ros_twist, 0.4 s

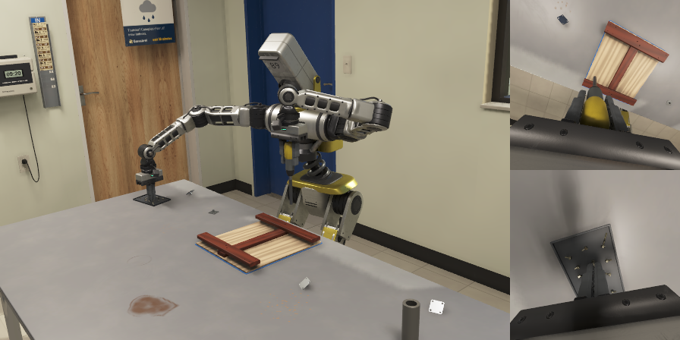R 396 -574 775, 0 0 -100, 100 -4 0, 2. L 432 240 1076, 0 -1 -100, 1 -100 1, 34. Base. Camera 1685 1253 1529, -70 -65 -29, -67 74 -5

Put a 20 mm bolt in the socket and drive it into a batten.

right_twist: {linear: {x: 0.002, y: 0.033, z: 0.069}, angular: {x: 0.10, y: 0.01, z: 0.00}}
right_gripper: {position: 0.000}
left_twist: {linear: {x: -0.001, y: -0.107, z: 0.005}, angular: {x: 0.00, y: -0.01, z: 0.00}}
left_gripper: {position: 0.025}
cmd_vel: {linear: {x: 0.000, y: 0.000}, angular: {z: 0.000}}
